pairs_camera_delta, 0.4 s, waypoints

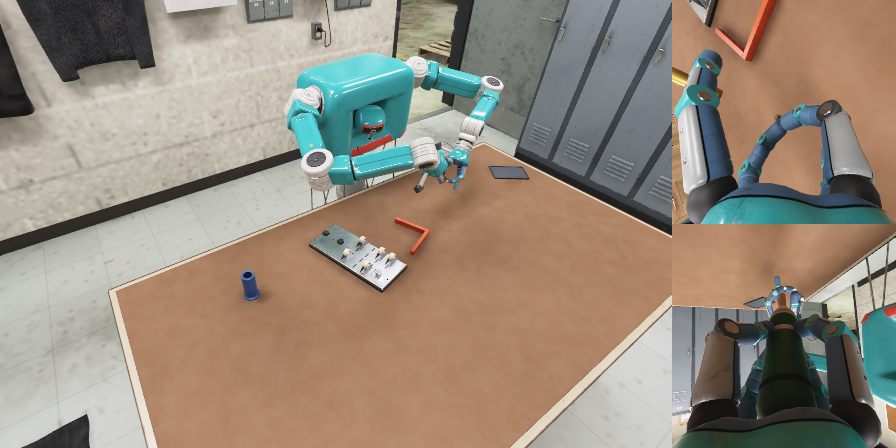R 330 -177 1212, 44 7 90, -27 -94 21, 28, tips 0 -21 122, 22 0 122, 0 20 123, -19 0 122. L 415 -155 1395, -38 92 10, -68 -35 64, 0, tips 0 5 111, 75 0 122, 0 -6 111, -75 0 122. Base. Camera 895, 0 -76 -65

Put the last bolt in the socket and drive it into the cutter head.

R: position x=+0 y=-1 z=-2 rotation rx=+2.8 ry=+0.8 rz=+4.8 grip=-15 thumb thumb_x=+0 thumb_y=+28 thumb_z=-18 index index_x=-43 index_y=+2 index_z=-38 middle middle_x=+0 middle_y=-44 middle_z=-41 ring ring_x=+41 ring_y=+3 ring_z=-38 | L: position x=-11 y=+0 z=-34 rotation rx=-0.1 ry=+0.0 rz=+0.0 grip=+1 thumb thumb_x=+0 thumb_y=-5 thumb_z=-4 index index_x=+0 index_y=+0 index_z=+0 middle middle_x=+0 middle_y=+10 middle_z=-8 ring ring_x=+0 ring_y=+0 ring_z=+0 | base forward=+0 left=+0 turn_left=+0.0
